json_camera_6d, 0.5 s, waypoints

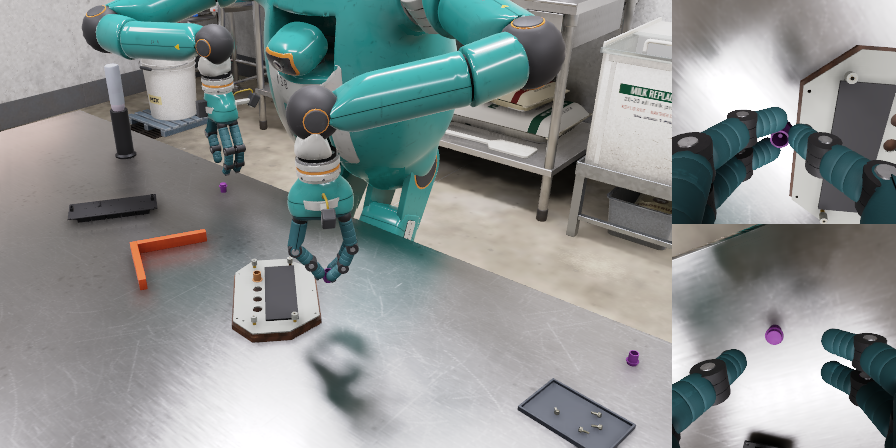R -224 -126 1392, 0 88 47, 55 39 -74, 47, tips 0 -33 145, 12 31 147, -12 31 147. L -14 64 1003, 6 88 46, -99 11 -7, 2, tips 0 11 145, 12 -6 146, -12 -9 147. Base. Camera 608, -1 -88 -47
{"right": {"position": [-0.224, -0.126, 1.392], "rotation": [0.835, -0.264, 0.483, 0.550, 0.392, -0.737], "gripper": 0.047, "thumb": [0.000, -0.033, 0.145], "index": [0.012, 0.031, 0.147], "middle": [-0.012, 0.031, 0.147]}, "left": {"position": [-0.014, 0.064, 1.003], "rotation": [0.116, 0.453, -0.884, -0.991, 0.109, -0.074], "gripper": 0.002, "thumb": [0.000, 0.011, 0.145], "index": [0.012, -0.006, 0.146], "middle": [-0.012, -0.009, 0.147]}, "base": [0.000, 0.000, 0.000]}

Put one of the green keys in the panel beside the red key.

{"right": {"position": [-0.225, -0.126, 1.392], "rotation": [0.835, -0.264, 0.483, 0.550, 0.392, -0.737], "gripper": 0.048, "thumb": [0.000, -0.033, 0.145], "index": [0.012, 0.031, 0.147], "middle": [-0.012, 0.031, 0.147]}, "left": {"position": [-0.107, 0.058, 1.043], "rotation": [0.103, 0.445, -0.889, -0.993, 0.103, -0.063], "gripper": 0.000, "thumb": [0.000, 0.008, 0.144], "index": [0.012, -0.005, 0.145], "middle": [-0.012, -0.005, 0.146]}, "base": [0.000, 0.000, 0.000]}
